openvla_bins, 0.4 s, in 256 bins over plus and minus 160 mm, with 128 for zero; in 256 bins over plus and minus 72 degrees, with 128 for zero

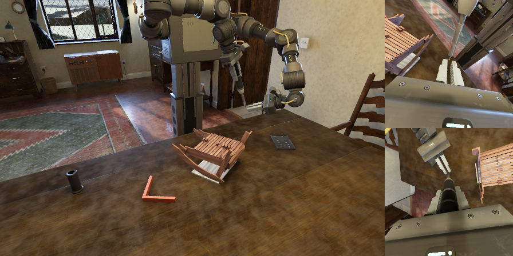R 204 -237 985, 36 77 53, -54 63 -56, 31. L 288 -98 1073, -83 17 54, 31 -66 69, 9. Base. Camera 657, -2 -88 -47

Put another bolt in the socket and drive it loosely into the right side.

126 141 101 125 122 139 0 181 157 151 114 142 102 22 128 128 128
